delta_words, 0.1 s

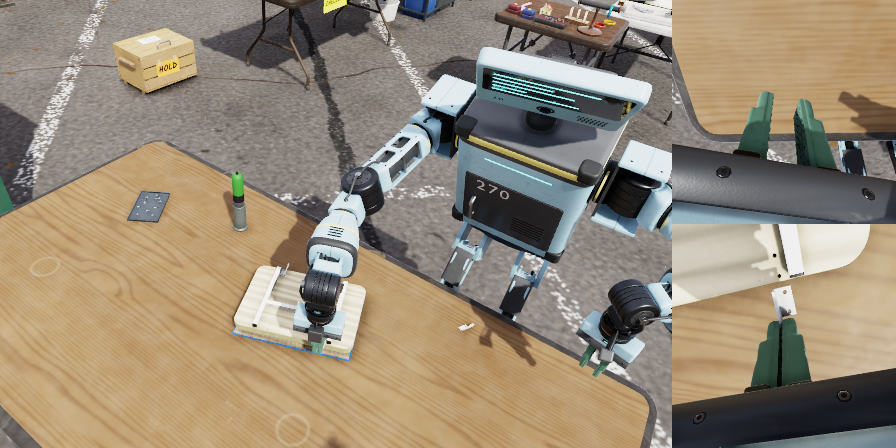R 29 1023 737, 0 100 1, 98 0 -22, 1. L 625 930 652, 1 100 0, -65 0 76, 20. Base. Camera 1094, 5 65 76, 100 -7 0

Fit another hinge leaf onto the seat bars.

R away 1 close 1
